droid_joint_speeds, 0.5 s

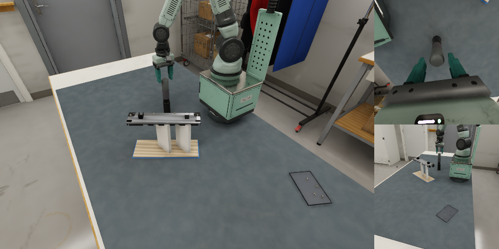R joints 29 15 1 137 0 28 62, 279 -177 991, 0 1 -100, 100 0 0, 56. Camera 703 676 1482, -42 -64 -65, -84 55 0

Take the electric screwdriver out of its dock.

[-0.05, 0.28, -0.04, 0.03, -0.03, -0.31, 0.03, 0.41]
